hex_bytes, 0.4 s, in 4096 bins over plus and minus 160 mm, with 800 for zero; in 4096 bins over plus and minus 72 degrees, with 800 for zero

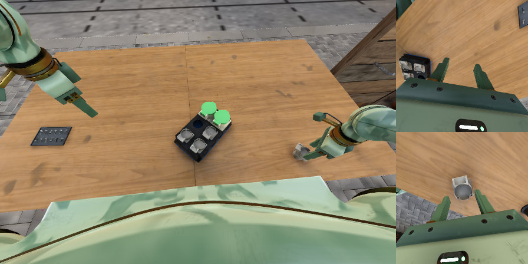R 440 490 169, 0 100 -1, 68 1 74, 59. L -330 311 243, 0 100 0, -76 0 65, 59. Base. Camera 567, 0 89 45, 100 0 0

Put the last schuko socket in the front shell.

80280381E800800800776800800800800800800779800800800
